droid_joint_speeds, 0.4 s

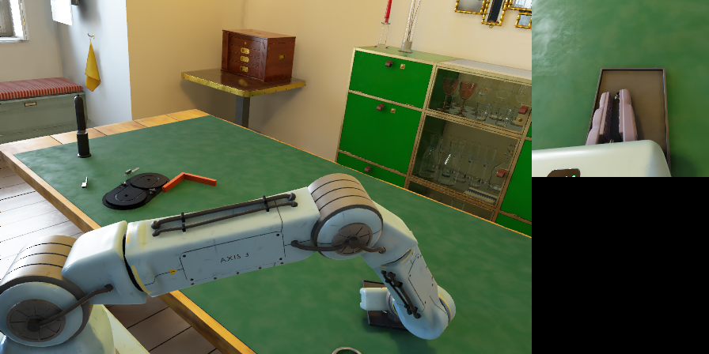R joints 38 70 9 74 49 65 28, 688 -211 16, 55 65 -52, 76 -65 0, 12. Torso joints 491. Base. Camera -92 -496 640, 69 59 -42, 68 -73 8

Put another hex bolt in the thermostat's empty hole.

[0.00, 0.01, 0.00, 0.00, 0.00, 0.00, 0.00, 1.00, 0.000, 0.000, 0.000, 0.000]
